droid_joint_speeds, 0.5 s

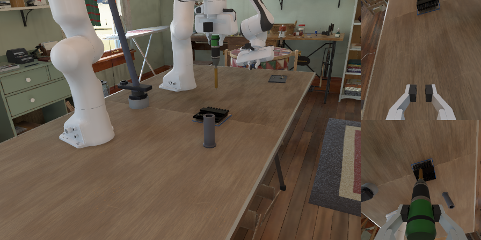R joints 22 -4 28 125 3 57 -22, 399 41 1075, 0 2 -100, 94 -34 0, 35. L joints -37 10 8 145 54 63 -172, 442 437 887, 11 -77 -62, -96 7 -25, 14. Camera 875 -1063 1251, -47 79 -39, 87 49 -6

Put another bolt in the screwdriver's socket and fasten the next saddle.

[-0.05, -0.19, -0.12, 0.52, 0.11, -0.34, -0.27, 0.69, 0.03, 0.09, -0.09, -0.24, -0.49, -0.36, -0.11, 0.83]
